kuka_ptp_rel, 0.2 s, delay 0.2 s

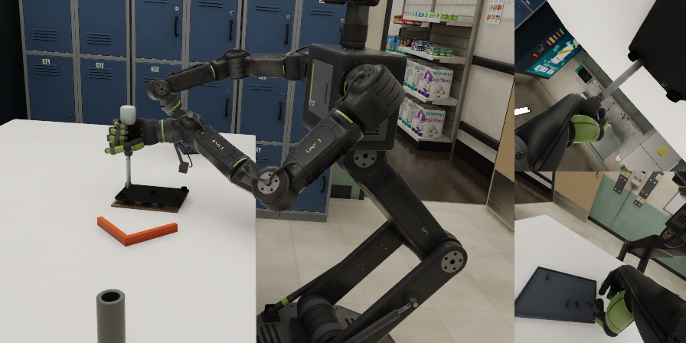R joints 82 54 -99 74 102 -113 -146, 392 -415 40, -7 -16 -98, -99 17 5, 0, tips 18 36 106, 19 58 108, 6 44 74, -10 40 66, -22 39 60. L joints 42 4 -51 87 -29 -55 -35, 652 16 151, 85 52 -6, -50 85 15, 0, tips 35 -65 102, 20 -38 68, 6 -36 68, -9 -31 65, -21 -29 64. Torso joints 341. Base. Camera 551 1270 507, -22 -92 -31, -98 20 7

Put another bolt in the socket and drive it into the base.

R: PTP_REL {A1 0.00, A2 0.08, A3 0.00, A4 0.07, A5 -0.01, A6 0.02, A7 -0.02}
R: GRIP(0.0)
L: PTP_REL {A1 0.19, A2 -0.73, A3 0.21, A4 -0.21, A5 -0.35, A6 -1.43, A7 -0.07}
